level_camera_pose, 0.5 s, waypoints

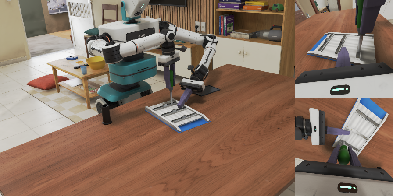R 79 592 1568, 2 100 -1, -61 1 -79, 35. L 120 693 1527, -54 46 -70, -79 1 62, 0. Base. Camera 722, -3 39 92, 100 7 0
R520648642502600499439501421035 L530673632446546430421501562000 B500500500

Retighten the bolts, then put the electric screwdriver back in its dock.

R520649642500600500439500421000 L530674632446547431421500562000
